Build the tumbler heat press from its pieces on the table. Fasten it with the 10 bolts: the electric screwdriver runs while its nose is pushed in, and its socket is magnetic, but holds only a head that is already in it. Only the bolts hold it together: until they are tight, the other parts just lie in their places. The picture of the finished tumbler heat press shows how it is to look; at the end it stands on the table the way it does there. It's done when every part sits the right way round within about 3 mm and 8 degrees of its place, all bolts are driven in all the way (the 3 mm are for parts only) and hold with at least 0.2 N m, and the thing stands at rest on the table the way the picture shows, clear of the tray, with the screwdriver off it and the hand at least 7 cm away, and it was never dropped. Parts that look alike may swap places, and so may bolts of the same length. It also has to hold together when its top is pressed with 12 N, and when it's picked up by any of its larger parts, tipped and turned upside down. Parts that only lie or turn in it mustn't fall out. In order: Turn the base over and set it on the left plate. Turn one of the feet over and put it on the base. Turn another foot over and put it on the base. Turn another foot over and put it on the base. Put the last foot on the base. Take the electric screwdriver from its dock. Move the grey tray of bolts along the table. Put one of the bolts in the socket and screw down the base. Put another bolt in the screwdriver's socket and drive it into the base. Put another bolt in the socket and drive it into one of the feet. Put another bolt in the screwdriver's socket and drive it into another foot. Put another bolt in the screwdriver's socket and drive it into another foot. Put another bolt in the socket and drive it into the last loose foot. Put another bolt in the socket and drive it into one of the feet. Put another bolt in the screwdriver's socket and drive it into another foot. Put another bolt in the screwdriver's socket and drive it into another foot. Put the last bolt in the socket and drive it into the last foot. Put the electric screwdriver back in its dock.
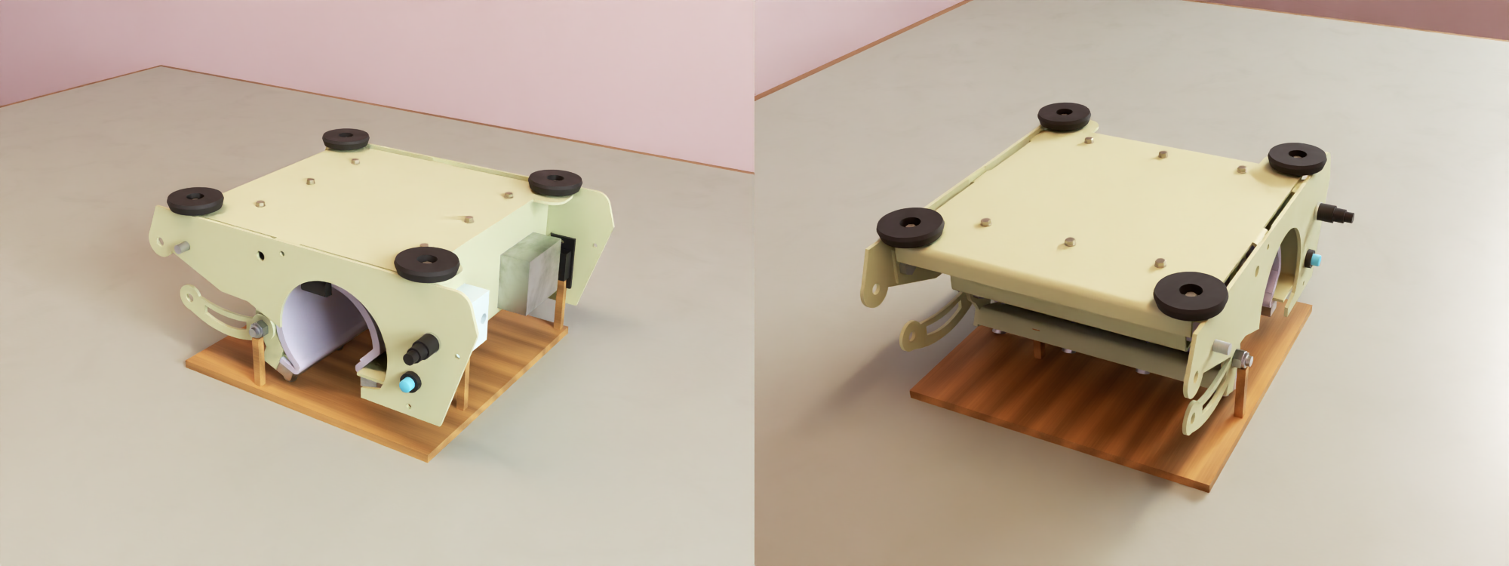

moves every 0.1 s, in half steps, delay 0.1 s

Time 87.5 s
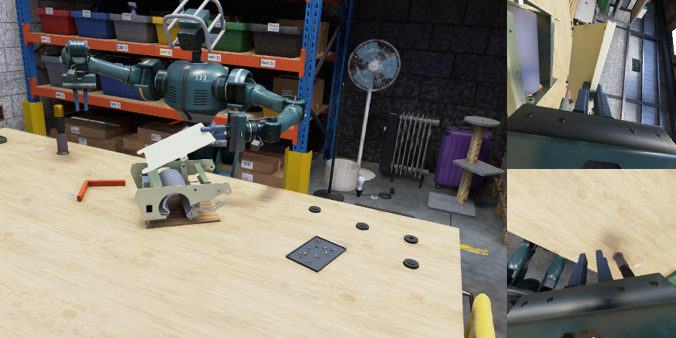C520 R345589635500600500406500466017e314551702 L465581552405500468500400499010e540578642

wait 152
L500498500
L500512500
L500528500
L498542499
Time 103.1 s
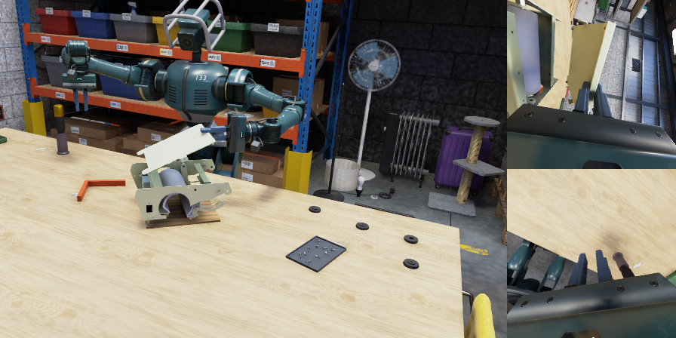C520 R345589635500600500406500466017e314551702 L465583552405500468500400499010e539580642

L496546498
L497538501
L499526502
L502518501498502504500
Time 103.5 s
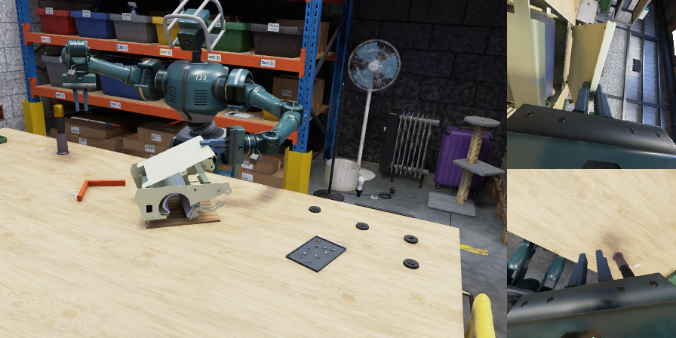C520 R345589635500600500406500466017e314551702 L465592552405500468500400499011e538584641

L504520500
L510522503
L511528504
L511532504
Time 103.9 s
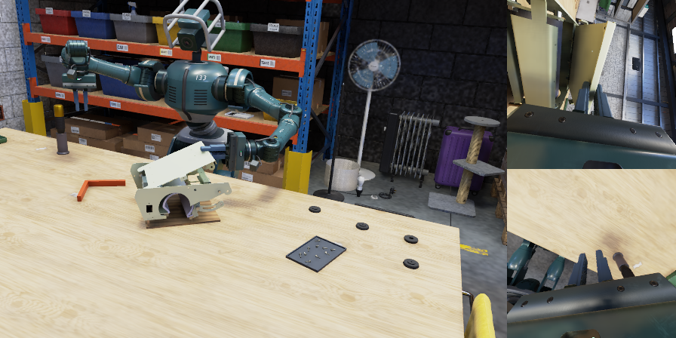C520 R344589635500600500406500466017e314551702 L465596552405498469502400501010e537586641

L510530503
L505522503
L503514504
L501508503
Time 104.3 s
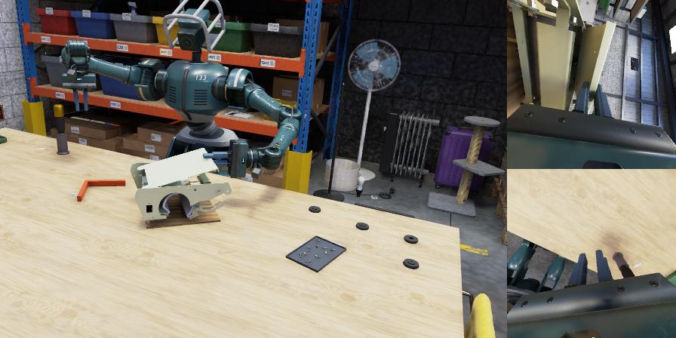C520 R345589635500600500406500466017e314551702 L467602552405497468503400501011e537589641

hold
hold
hold
hold
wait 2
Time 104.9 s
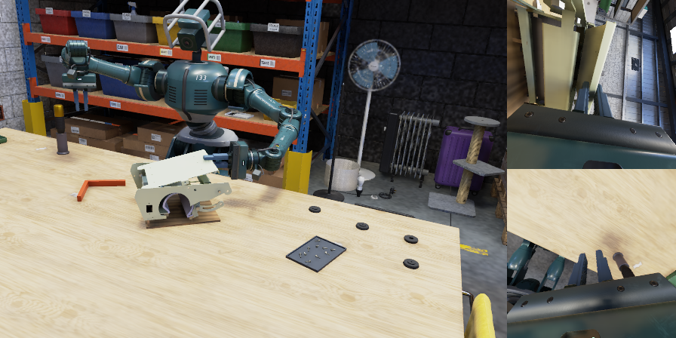C520 R345589635500600500406500466017e314552702 L467602553405498468502400501011e537589642

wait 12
L501502503
L503504504
L505508503500500500500
L505512503499500497500
L504510502
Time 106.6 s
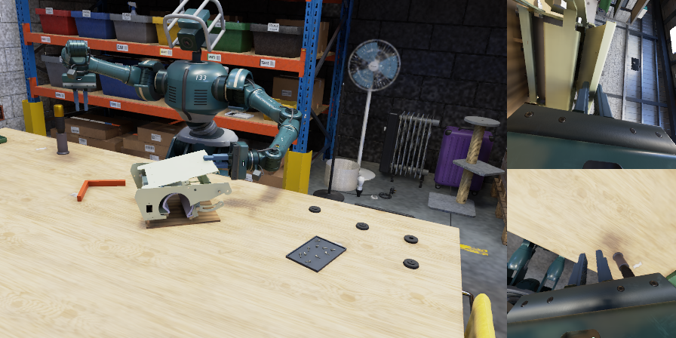C520 R344589636500600500406500466017e314551702 L467603553405497468503400501011e538589642

L504504502
L505502503
L506502506
hold
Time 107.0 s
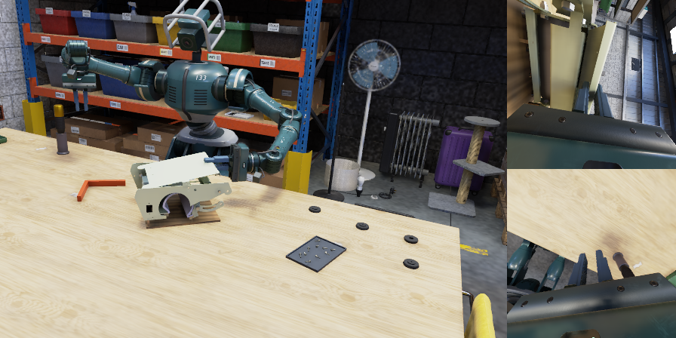C520 R345589635500600500406500466017e314551702 L468605553405498468502400501011e538590642

L504500505
L504500505
L503502504
L501504503500502500500
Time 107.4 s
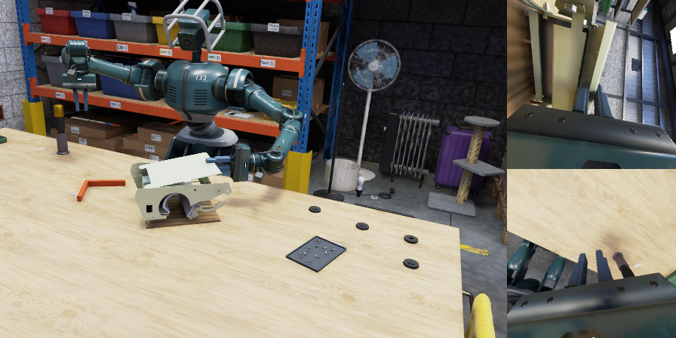C520 R345589635500600500406500466017e314551702 L469605554406498467502400501011e539590643

L502506501
L500504500503502499500
L500502500
hold
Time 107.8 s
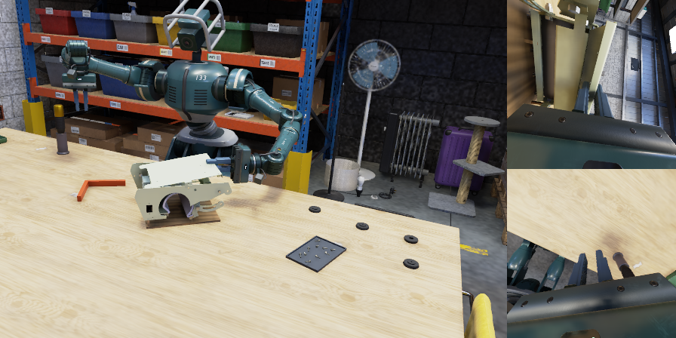C520 R345589635500600500406500466017e314551702 L469606554405497468503400501011e538591643

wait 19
L500504500
L502508501
L502514501
L502516501
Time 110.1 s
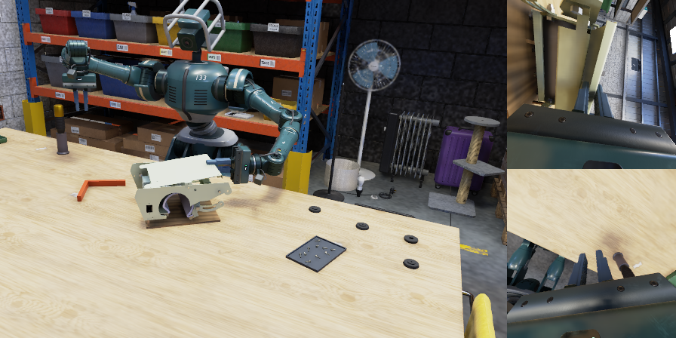C520 R345589635500600500406500466017e314551702 L469607554405497468503400501012e538591643

L500516500501502498500
L500514500
L500512500
L502510501
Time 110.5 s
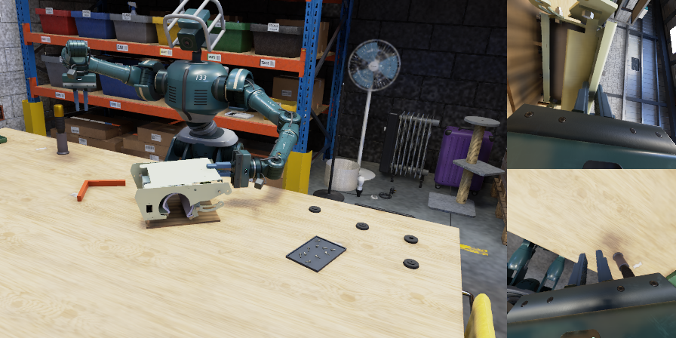C520 R345589635500600500406500466017e314551702 L470610554405497468503400501012e537593642

L502506501
hold
hold
hold
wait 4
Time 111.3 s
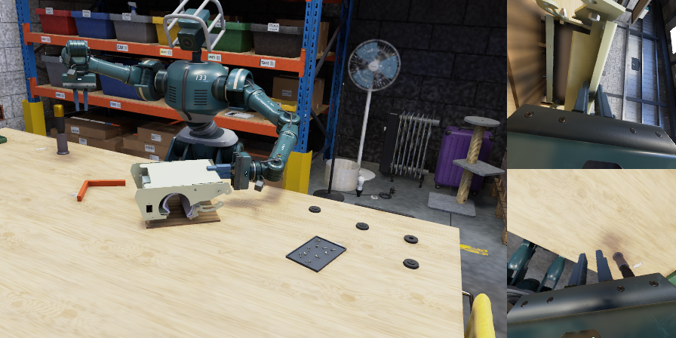C520 R345589635500600500406500466017e314551702 L470611554405497468503400500012e536593642

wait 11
L500502500503502495518
hold
hold
hold
hold
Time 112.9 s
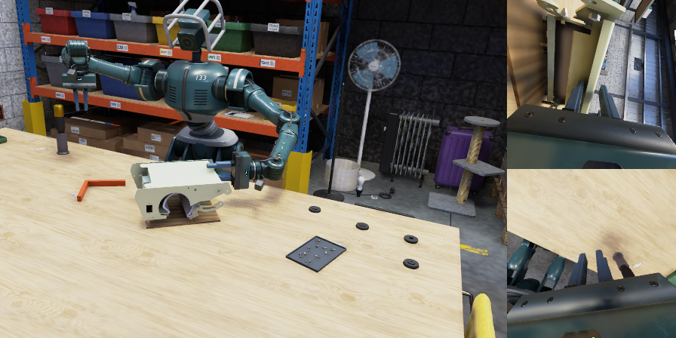C520 R345589636500600500406500466017e314551702 L470612554405500469501400499030e536592642

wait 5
L505500503
L520500509
L538500514
L552500517
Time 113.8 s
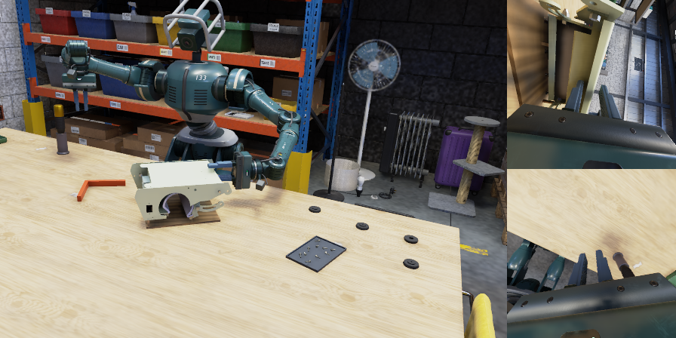C520 R344589635500600500406500466017e314551702 L472612554405500469500400499030e538592643

L556500519
L548500517
L533500511500500500500
L516502504
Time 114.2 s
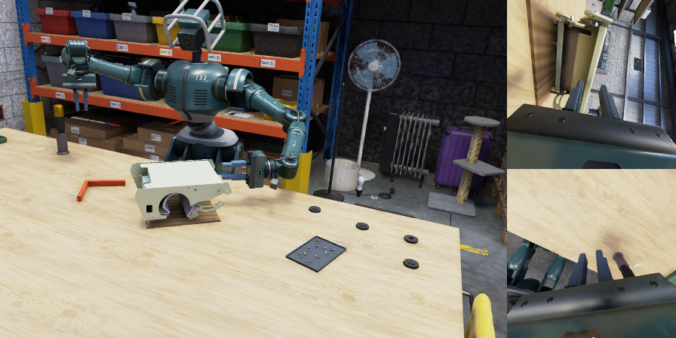C520 R345589636500600500406500466017e314551702 L483612558405500469500400499030e544591647

hold
L500500500
hold
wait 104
R504500502 L498496504502500496500e506486501
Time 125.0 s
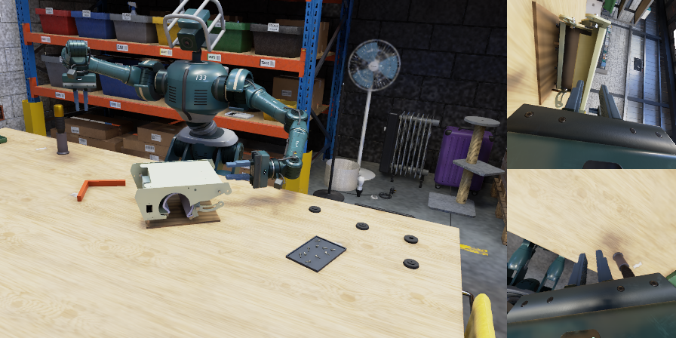C520 R345589636500600500406500466017e314551702 L484612559405500469500400499030e544591648

R512496507 L495490509503500490500
R529490514 L489478519508500481500
R549484522 L481466531512500470500
R563482530 L476456544516500458500
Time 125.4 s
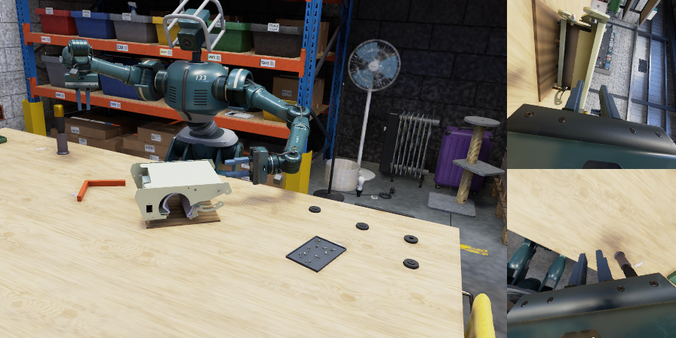C520 R349588637500600500406500466017e314550702 L483609562405511469491401495030e549583651

R567480532 L473452558521500450500
R561484526 L472454569523500444500
R545488518 L471462575522498443500
R527492510 L469470581523498442500
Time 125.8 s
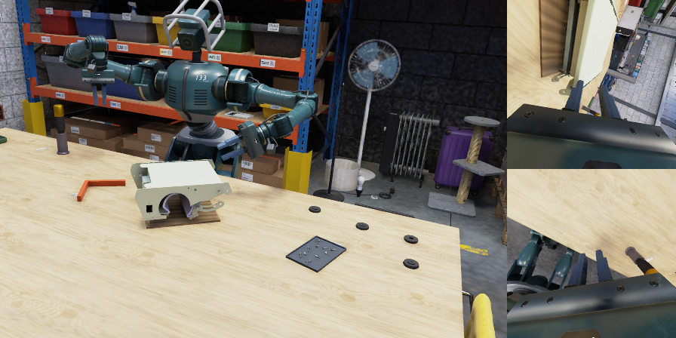C520 R361584643500600500406500466017e316548700 L477600572414543473460410483030e554573656

R511494504 L468478585523496442500
L467480587523496442500
L468480588523496442500
R500502500 L470476588523496442500e451432464
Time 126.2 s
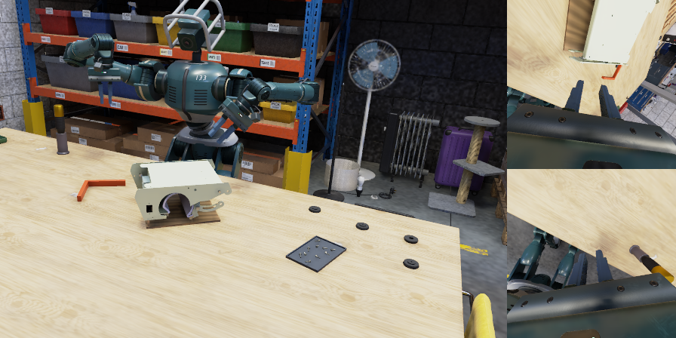C520 R364583644500600500406500466017e317547699 L470594593445581482425442468030e551560654

L469470590523498442500
L472466585521498445500
L475466575519496449500
L479470559516498458500
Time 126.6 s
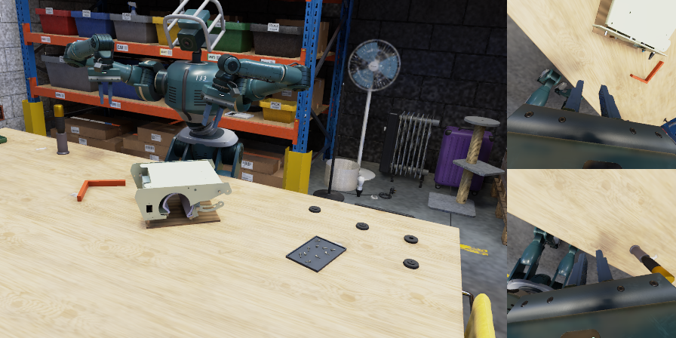C520 R364583644500600500406500466017e317547699 L464588610482598494410481460030e537545647

L484478542511500472500
L491488525506500485500
L496496511
L498498504503500499500
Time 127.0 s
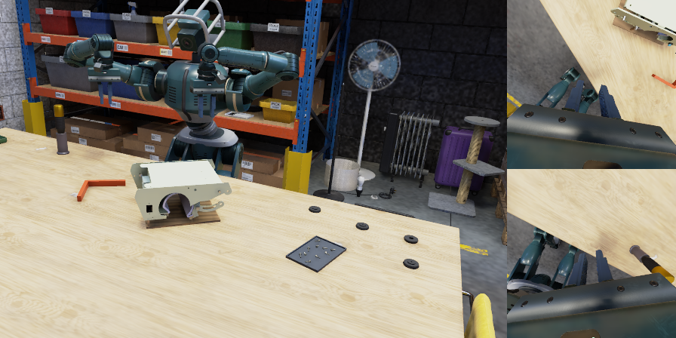C520 R364583644500600500406500466017e317547699 L462584618500600500409500458030e531539645

hold
hold
L500500500500500500500
R500492500e502486501 L500494500e499488502
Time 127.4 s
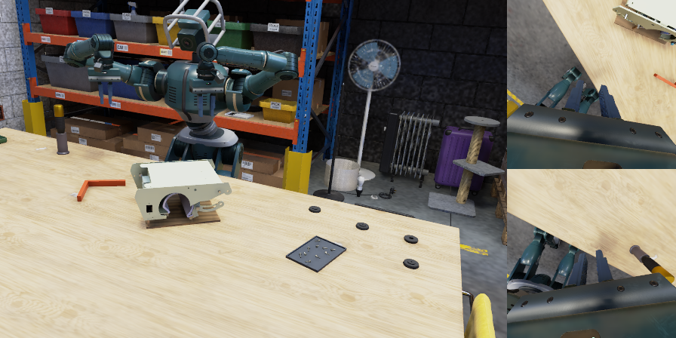C520 R364583644500600500406500466017e317547699 L461583618501600501409501458030e530539645

R500478500e502472501 L500480500e499474502
R500462500e500460500 L500462500e500460500
R500454500e500452500 L500454500e500452500
R500454500e500452500 L500454500e500452500
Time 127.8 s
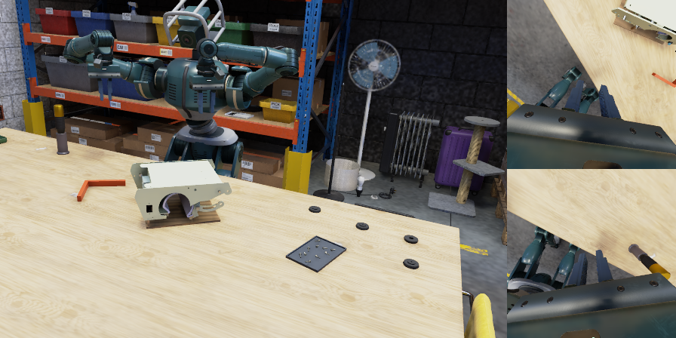C520 R364579644500600500406500466017e317542700 L461579618501600501409501458030e530534645

R500464500 L500464500e501462498
R500480500 L500480500
L500496500
R500500500
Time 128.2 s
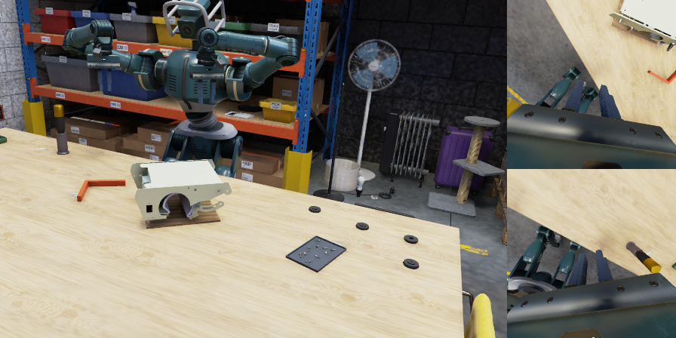C520 R364571644500600500406500466017e317534700 L461571618501600501409501458030e530527645

hold
hold
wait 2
B500502500
B501504499
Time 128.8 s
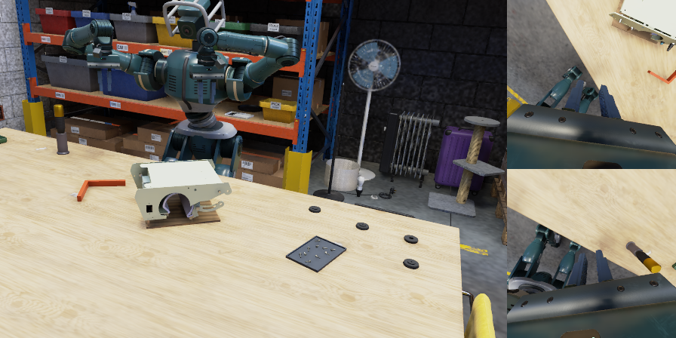C520 R364571644500600500406500466017e317534700 L461572618501600501409501458030e530527645

B502507499
B502510498
B502513498
B502516498
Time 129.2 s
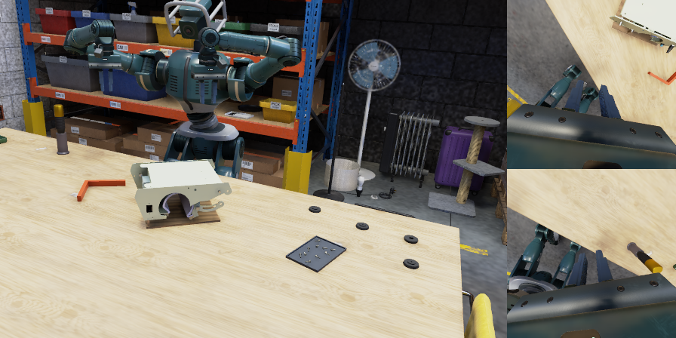C520 R366571643500600500406500466017e319534699 L463572617501600501409501459030e532527643

B503518497
B504520497
B504522496
B505525496
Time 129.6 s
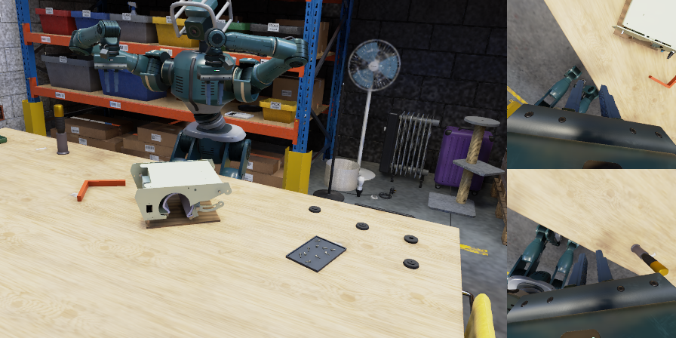C520 R373571640500600500406500467017e328534696 L470572613501600501409501459030e540527638

B505527496
B505529496
B505531495
B506532495
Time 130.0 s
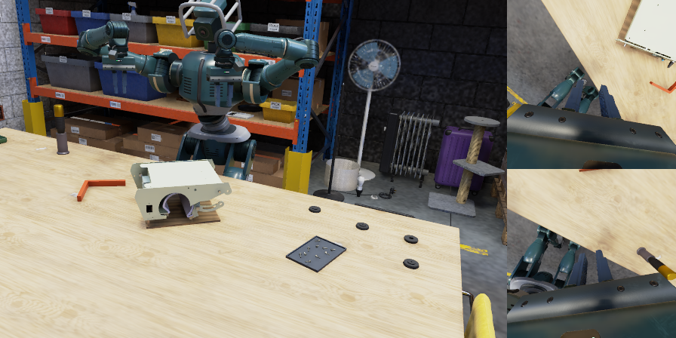C520 R382571636500600500405500468017e335534693 L478572608501600501408501460030e548527633

B506533495
B507535494
B507537494
B507538494
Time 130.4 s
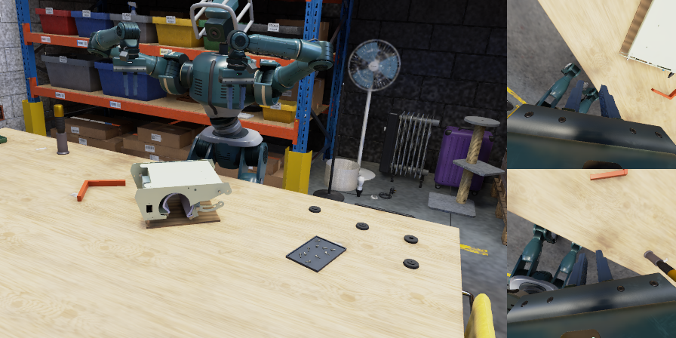C520 R395571630500600500405500470017e351534687 L491571601501600501407501462030e562527623

B507539494
B507540494
B507541494
B508540494
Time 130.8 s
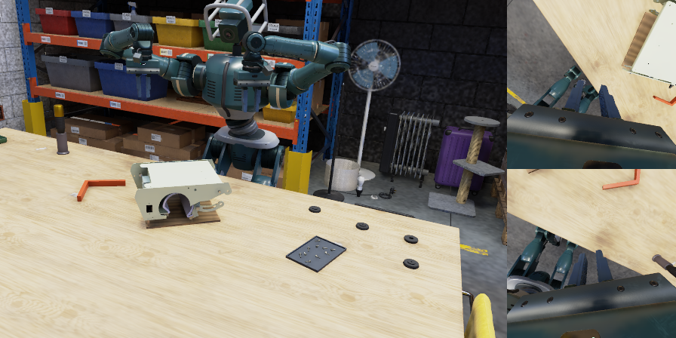C520 R407571625500600500404500471017e362534683 L502571593501600501407501464030e572527616

B508540493
B508541493
B507542493
B507541494
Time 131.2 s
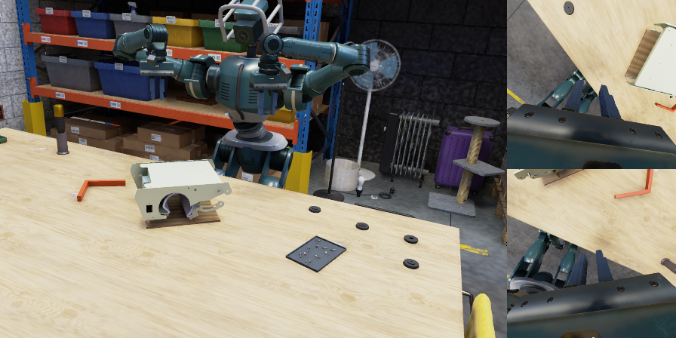C520 R422571617500600500404500473017e381534675 L517571583501600501406501466030e589527603

B507540494
B507539494
B507539494
B507538494
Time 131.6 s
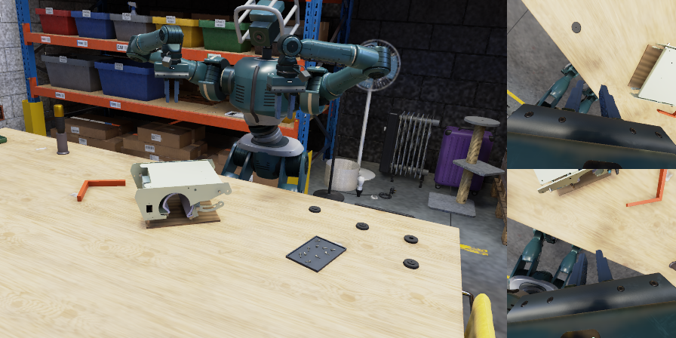C520 R436571609500600500403500475017e395534668 L530572574501600501405501467030e602527593

B507537494
B507535494
B506534495
B506532495
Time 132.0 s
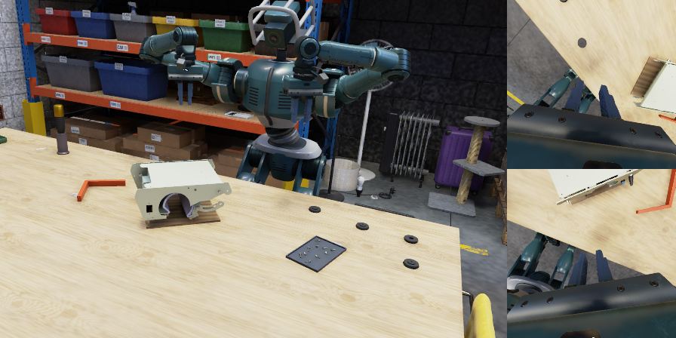C520 R448571603500600500403500477017e408534662 L541572566501600501405501469030e614527583

B506531495
B505529495
B505526496
B504524496
